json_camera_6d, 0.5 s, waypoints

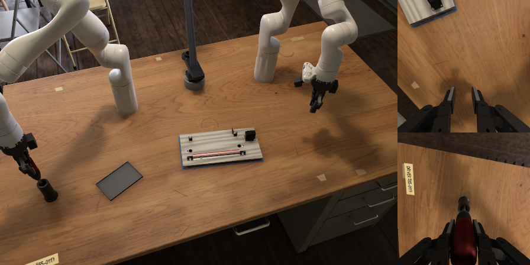R -538 105 1088, -1 64 77, -47 -68 56, 33. L 436 -106 1301, 0 63 77, 20 -76 62, 30. Camera 1109, 0 -63 -77
{"right": {"position": [-0.538, 0.105, 1.088], "rotation": [-0.883, 0.356, -0.307, -0.470, -0.681, 0.562], "gripper": 0.033}, "left": {"position": [0.436, -0.106, 1.301], "rotation": [-0.979, -0.156, 0.128, 0.202, -0.758, 0.620], "gripper": 0.030}}

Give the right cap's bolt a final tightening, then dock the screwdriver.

{"right": {"position": [-0.537, 0.132, 1.121], "rotation": [-0.880, 0.359, -0.311, -0.475, -0.679, 0.560], "gripper": 0.023}, "left": {"position": [0.436, -0.106, 1.301], "rotation": [-0.979, -0.156, 0.128, 0.201, -0.759, 0.619], "gripper": 0.030}}
